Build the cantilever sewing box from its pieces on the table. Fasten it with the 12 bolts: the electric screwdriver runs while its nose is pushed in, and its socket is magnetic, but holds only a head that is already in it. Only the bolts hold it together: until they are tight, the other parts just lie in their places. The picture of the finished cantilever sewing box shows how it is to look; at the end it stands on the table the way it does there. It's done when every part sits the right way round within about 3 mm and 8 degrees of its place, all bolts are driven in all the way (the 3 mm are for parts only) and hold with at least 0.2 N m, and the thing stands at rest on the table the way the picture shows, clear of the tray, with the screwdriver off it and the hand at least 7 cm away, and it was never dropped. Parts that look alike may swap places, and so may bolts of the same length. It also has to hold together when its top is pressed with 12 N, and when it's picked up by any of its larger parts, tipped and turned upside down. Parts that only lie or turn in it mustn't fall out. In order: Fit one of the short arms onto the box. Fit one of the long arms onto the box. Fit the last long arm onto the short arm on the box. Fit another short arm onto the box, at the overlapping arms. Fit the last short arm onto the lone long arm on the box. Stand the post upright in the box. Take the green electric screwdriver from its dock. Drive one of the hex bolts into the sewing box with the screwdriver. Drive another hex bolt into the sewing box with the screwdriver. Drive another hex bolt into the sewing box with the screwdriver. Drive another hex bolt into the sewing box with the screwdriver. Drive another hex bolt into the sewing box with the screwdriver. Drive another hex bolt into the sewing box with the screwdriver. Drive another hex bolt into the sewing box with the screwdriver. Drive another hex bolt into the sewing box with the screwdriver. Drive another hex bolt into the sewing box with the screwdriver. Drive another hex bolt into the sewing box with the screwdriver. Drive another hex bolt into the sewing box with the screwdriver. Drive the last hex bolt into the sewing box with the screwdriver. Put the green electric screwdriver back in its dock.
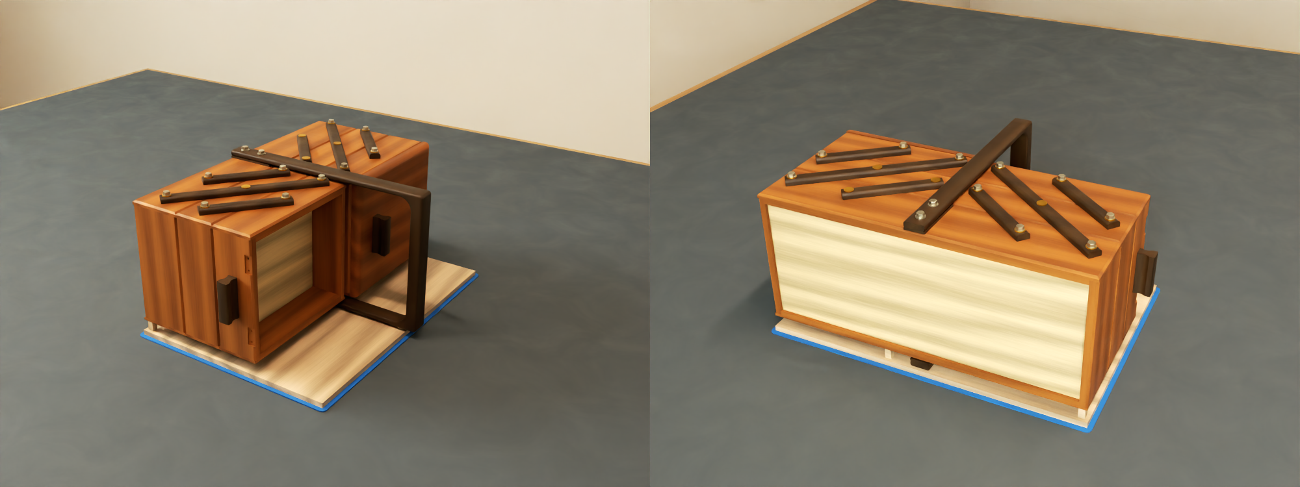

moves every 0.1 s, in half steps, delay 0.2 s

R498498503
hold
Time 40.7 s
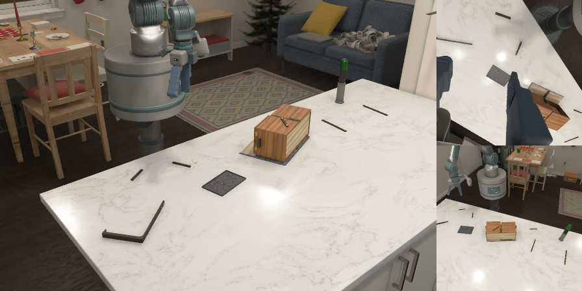C528 R469644625500600500535500594090e444508681

hold
hold
hold
R500496503
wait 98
R499494504
R506480512
R517468525
R540476547500504500500
R561498569500508500495
R574516582500514500500
R577524584500520500500
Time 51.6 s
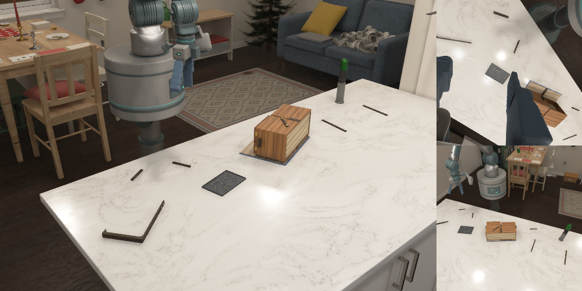C528 R474640631499600500537500593090e446505688

R574530584500526500500
R573534583500530497500
R572536585500532497500
R572538585501534498500
R573538586501534498500
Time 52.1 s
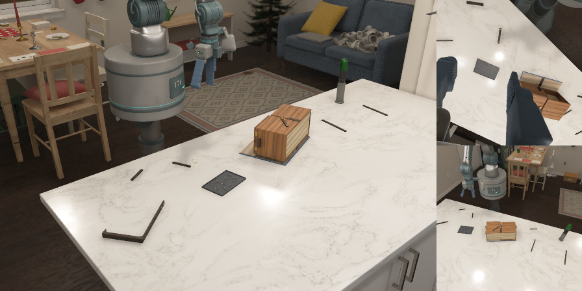C528 R494648651499600499555501584085e458506693

R574538582501534498500
R573538583500534497500
R573540583500534497500
R574540584501534498500
R576540583501534498500
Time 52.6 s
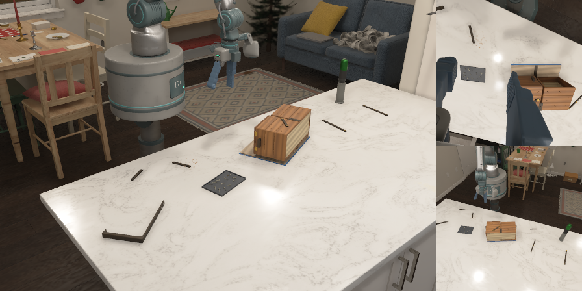C528 R512658672498600499577502564085e474512699

R577540581501534498500
R575540580501532498500
R574540579501532498500
R575540580500534497500
R575542580500534497500
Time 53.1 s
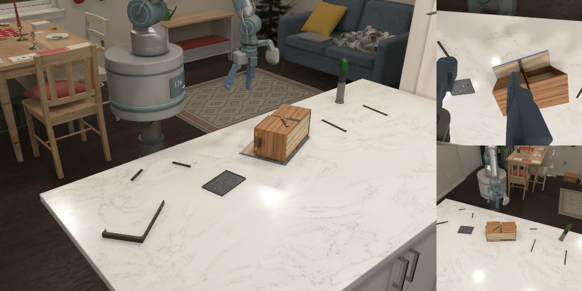C528 R531668692497600499592503539085e490521708

R574542579501534498500
R572544578501534498500
R569544578501534498500
R569546578501532498500
R569546578501532498500
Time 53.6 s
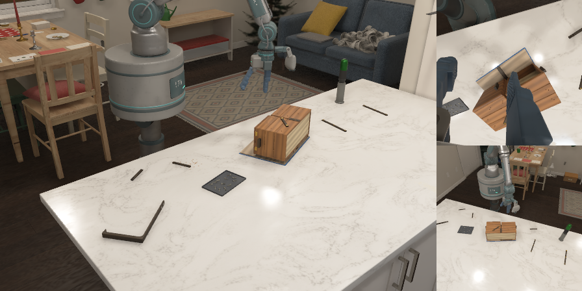C528 R550679711497600499600503509085e504534720

R572548578501534498500
R573548576501534498500
R573548576501534498500
R572550578501532498500
R570550576501532498500
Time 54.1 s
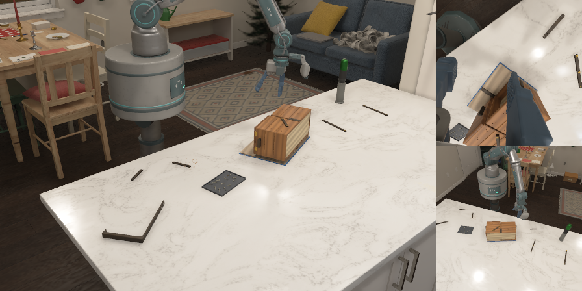C528 R568692731496600500598504480085e515552732

R567550574501530498500
R566552573501526498500
R564556572500522497500
R558558563500514497500
R547558552501508498500
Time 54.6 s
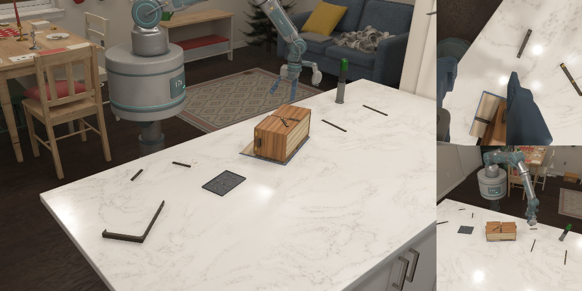C528 R586705751496600501590504456085e522575743

R529554531502504497500
R515546513
R505526504
R500508500
hold
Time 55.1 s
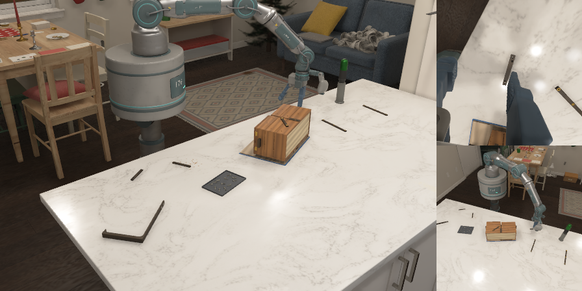C528 R595719760496600501587504450085e523595747

hold
hold
hold
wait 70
R498500499
R500504497
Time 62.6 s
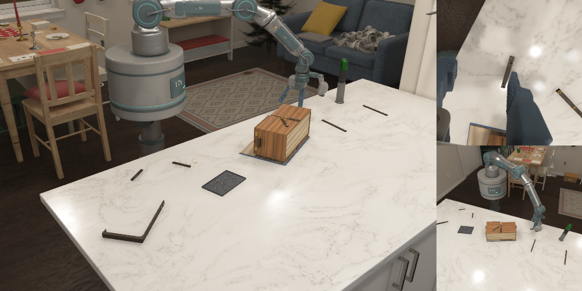C528 R595720760497600501587503450085e523595747

R500508497500498500500
R501508496
R498508496
R498506496
R500506497
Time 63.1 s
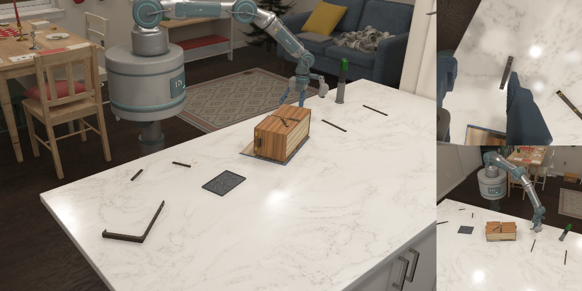C528 R596722760497600501587503451085e523598747

R500508497
R497508498
R497506498
R498504499
R498506499
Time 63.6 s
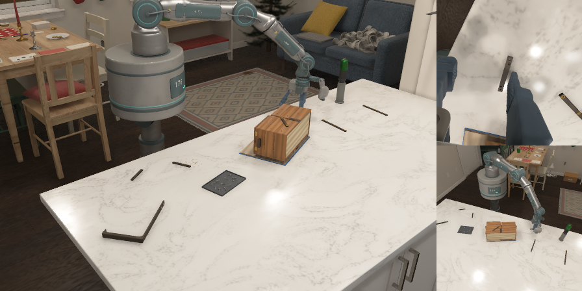C528 R596725759497600501587503451085e523601746

R497506500
R496506499
R496504499
R497502498
R498502499
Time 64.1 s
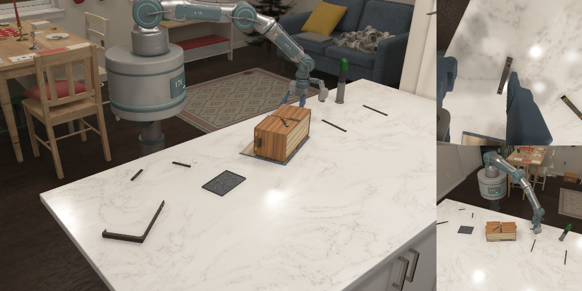C528 R596727759497600501587503451085e523604746

R498502499
R496502499
R496496499
hold
hold
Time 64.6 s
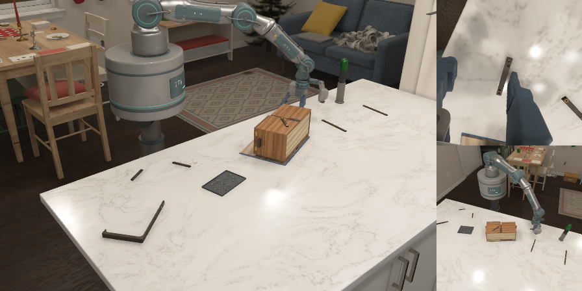C528 R596728759497600501587503451085e523605746

hold
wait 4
R494496501
R486496505
R478496509
R475496511500498500500
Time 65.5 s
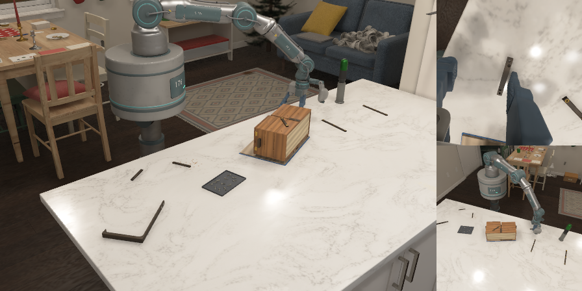C528 R595728760497600501587503451085e523603747

R473496513
R473496513
R473496513
R473496513
R473496513
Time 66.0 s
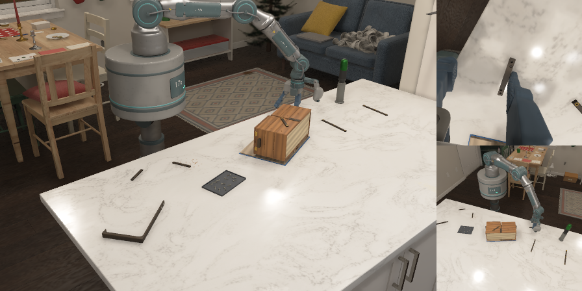C528 R590727763497600501588503452085e523597749

R473496513
R475496511
R475496511500494500500
R477496511500486500500
R480496510500476500500
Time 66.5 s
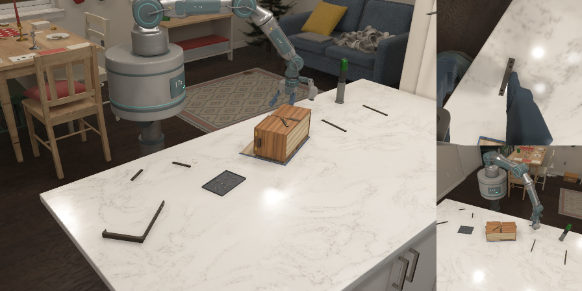C528 R583728766497600501588503453085e522592752

R480498507500468500500
R481498506500464500500
R481496506500462500500
R482496504500464500500
R483496503500472500500
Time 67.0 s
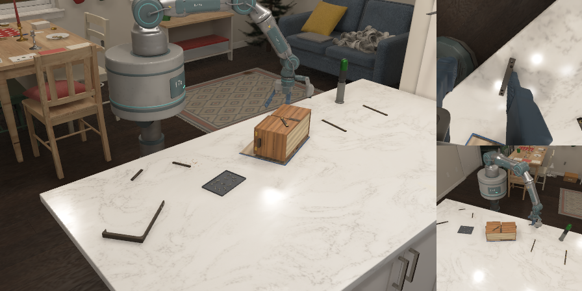C528 R579727769497600500598503478085e522589754

R490496500500486500500
hold
hold
hold
hold
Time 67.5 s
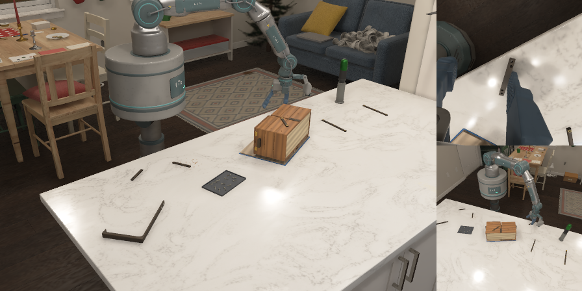C528 R577727769497600500600503491085e521588755

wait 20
R496498499500496500500
R490498500500484500500
R484496501500472500500
R480496500501464498500
R478496499500462500500
R477498498500460500500
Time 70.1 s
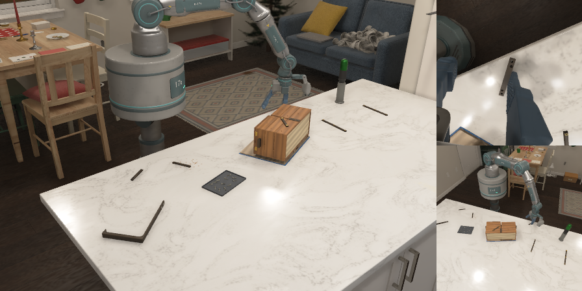C528 R576727769497600499600503504085e521586755

R480496497500460500500
R479496495500462500500
R484496495500470500500
R490498497500484500500
hold
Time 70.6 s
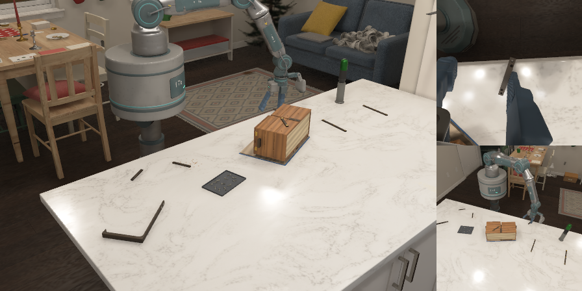C528 R571727769498600498593503537085e521583756

hold
hold
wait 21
R496496499
R491496498
R485496497
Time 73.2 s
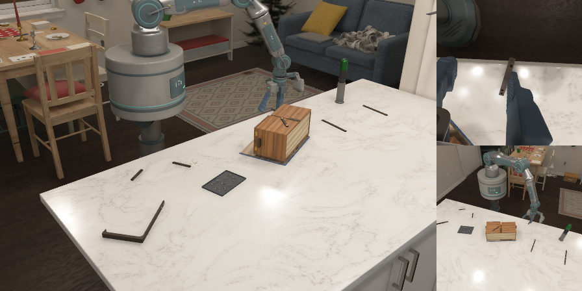C528 R570727769497600498591503541085e521583756

R481496496
R479496495
R480496497
R478498496
R481498496
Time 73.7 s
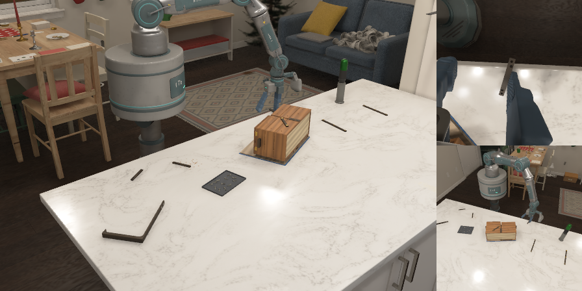C528 R566727768498600498591503541085e520580756

R481498496
R487496498
hold
hold
hold
